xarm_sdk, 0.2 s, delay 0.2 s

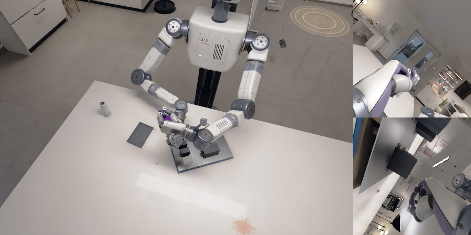R 625 -83 875, 85 -50 -16, 50 87 -1, 0, tips 18 40 106, 20 52 108, 6 45 63, -10 43 57, -22 42 51. L 574 -128 1093, -69 -72 4, -71 67 -20, 0, tips 37 -65 102, 20 -36 71, 6 -34 71, -9 -29 69, -21 -28 68. Base. Camera 1045 81 1784, -54 -16 -83, -30 95 2
right.set_servo_cartesian([625.5, -82.8, 874.8, -175.5, 80.7, 154.4])
right.set_gripper_position(0)
right.move_thumb(18.3, 40.2, 106.2)
right.move_index(19.7, 52.5, 107.6)
right.move_middle(6.5, 45.3, 63.0)
right.move_ring(-9.8, 42.8, 56.5)
right.move_little(-21.9, 41.7, 51.3)
left.set_servo_cartesian([574.2, -128.4, 1093.5, -79.2, -78.1, 125.4])
left.set_gripper_position(0)
left.move_thumb(36.7, -65.3, 101.6)
left.move_index(19.6, -35.9, 70.8)
left.move_middle(5.6, -34.1, 71.1)
left.move_ring(-8.7, -28.7, 68.9)
left.move_little(-20.9, -27.5, 68.3)
base.move(0.0, 0.0, 0.0)

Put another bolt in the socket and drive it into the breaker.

right.set_servo_cartesian([625.5, -82.8, 877.8, -175.5, 80.7, 154.4])
right.move_thumb(18.5, 45.5, 103.4)
right.move_index(20.3, 46.7, 104.2)
right.move_middle(6.5, 44.6, 63.6)
right.move_ring(-9.9, 42.9, 56.2)
right.move_little(-21.6, 41.3, 51.9)
left.set_servo_cartesian([573.8, -128.4, 1094.2, -81.1, -78.2, 127.4])
left.move_thumb(33.8, -69.7, 99.6)
left.move_index(20.7, -42.9, 54.9)
left.move_middle(5.5, -42.0, 55.3)
left.move_ring(-10.4, -41.7, 48.9)
left.move_little(-23.1, -40.6, 45.3)
base.move(0.0, -0.2, 0.0)
